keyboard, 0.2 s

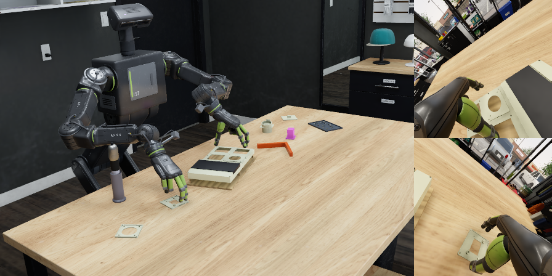R -151 697 1480, 1 100 -1, 64 -2 -77, 78, tips 15 1 124, 24 95 126, 6 94 125, -10 40 66, -21 40 59. L 56 628 1757, 2 100 3, -96 1 29, 96, tips 15 12 123, 23 -105 125, 6 -106 125, -10 -40 66, -21 -39 60. Base. Camera 731, -2 32 95, 100 6 0

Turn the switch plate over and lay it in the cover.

R> f12 w1 x1 thumb 0 -5 -1 middle 0 1 0 ring 0 0 2 little 0 -1 1 L> d1 s1
